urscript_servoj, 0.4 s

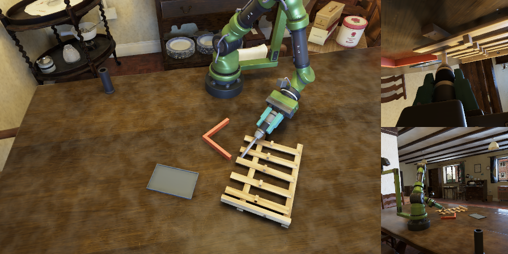R joints -33 31 14 131 -99 84 -43, 326 65 836, 50 -70 -50, 81 58 0, 29. Camera 884 -242 1508, -66 6 -74, 14 99 -4
servoj([-0.5712, 0.5408, 0.2408, 2.2831, -1.7198, 1.4626, -0.7428])
rq_move(175)

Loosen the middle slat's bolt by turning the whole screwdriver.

servoj([-0.5850, 0.5626, 0.2345, 2.2890, -1.7426, 1.4690, -0.7129])
rq_move(255)
